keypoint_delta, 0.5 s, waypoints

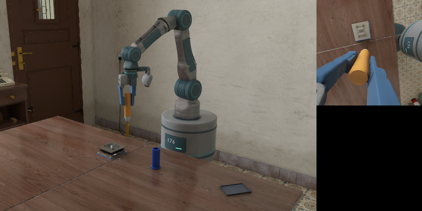R -134 452 1673, -2 100 1, 92 1 39, 32. Base. Camera 1505, 0 27 96, 100 -1 0

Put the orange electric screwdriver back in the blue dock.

R614463409531501512472500487 B500500500
